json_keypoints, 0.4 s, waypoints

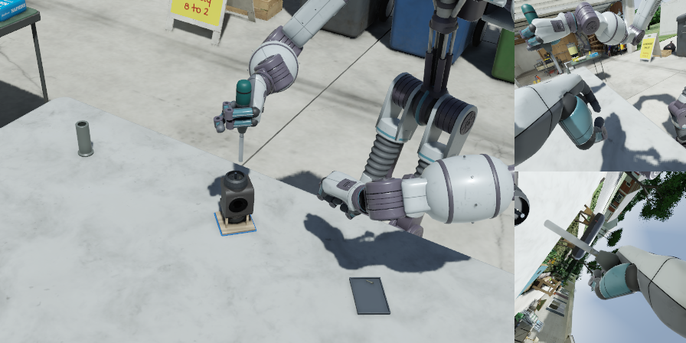R 735 -82 344, 97 -26 1, 26 97 4, 0, tips 48 76 128, 29 48 84, 7 47 83. L 518 162 126, -28 -28 -92, -15 96 -24, 3, tips 24 -41 134, 27 -75 135, 9 -54 93. Base. Camera 1482 913 1112, -54 -59 -60, -76 64 5
{"right": {"points": [618.6, -51.0, 342.6, 732.0, -91.4, 343.1, 737.1, -72.1, 343.9], "thumb": [47.8, 75.6, 128.5], "index": [29.4, 48.2, 83.9], "middle": [7.4, 47.5, 83.2]}, "left": {"points": [551.5, 195.9, 235.9, 516.6, 173.6, 122.6, 520.2, 151.2, 128.4], "thumb": [23.9, -40.9, 133.6], "index": [26.5, -75.3, 135.1], "middle": [8.9, -54.1, 93.1]}, "base": [0.0, 0.0, 0.000]}

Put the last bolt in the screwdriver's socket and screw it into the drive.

{"right": {"points": [618.4, -51.1, 343.6, 731.8, -91.5, 342.9, 736.9, -72.2, 343.7], "thumb": [46.8, 79.3, 126.0], "index": [30.6, 55.2, 72.0], "middle": [7.3, 55.3, 73.1]}, "left": {"points": [525.1, 228.5, 242.0, 498.6, 221.5, 124.6, 491.7, 200.0, 129.7], "thumb": [24.0, -41.0, 133.6], "index": [26.4, -75.4, 135.2], "middle": [8.9, -53.8, 93.0]}}
